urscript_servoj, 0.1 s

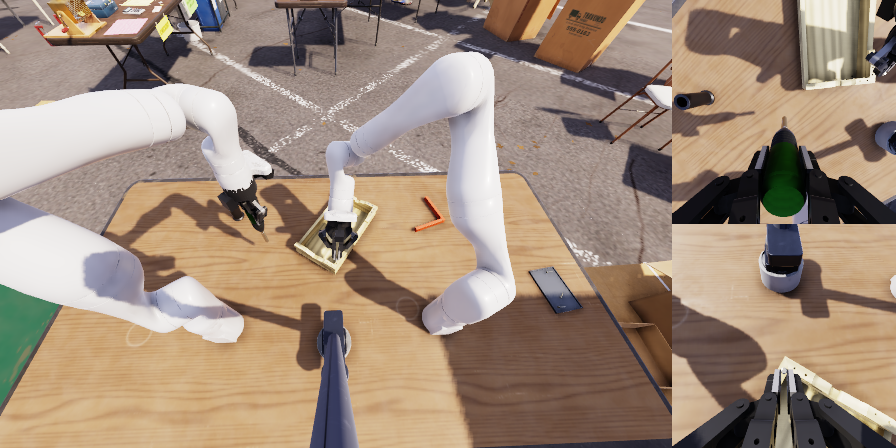R joints 25 42 -20 101 -14 62 -37, 255 -17 868, -55 9 -83, 8 100 5, 6. L joints -31 -2 -55 116 -2 65 18, 301 213 1027, 1 1 -100, -65 -76 -1, 32. Camera -90 -2 1573, 54 -2 -84, -3 -100 0
servoj([0.4305, 0.7307, -0.3526, 1.7668, -0.2524, 1.0764, -0.6421]) # right
rq_move(237) # right
servoj([-0.5477, -0.0405, -0.9516, 2.0206, -0.0277, 1.1397, 0.3108]) # left
rq_move(158) # left

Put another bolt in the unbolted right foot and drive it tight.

servoj([0.4311, 0.7326, -0.3521, 1.7682, -0.2519, 1.0723, -0.6412]) # right
rq_move(255) # right
servoj([-0.5479, -0.0418, -0.9510, 2.0184, -0.0285, 1.1427, 0.3120]) # left
rq_move(255) # left
